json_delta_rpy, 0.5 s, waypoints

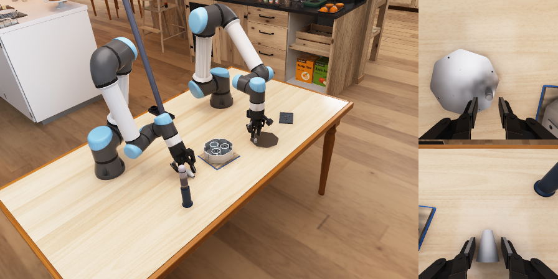R 407 -198 28, 50 0 -87, 0 -100 0, 44. L 498 205 67, -1 -4 -100, -4 -100 4, 36. Camera 1403 -985 1093, -59 56 -58, 72 69 -8

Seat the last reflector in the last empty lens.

{"right": {"position": {"x": 18.0, "y": -0.4, "z": 4.0}, "rotation": {"roll": -0.2, "pitch": 33.4, "yaw": 0.0}}, "left": {"position": {"x": 0.0, "y": 0.1, "z": 0.1}}}
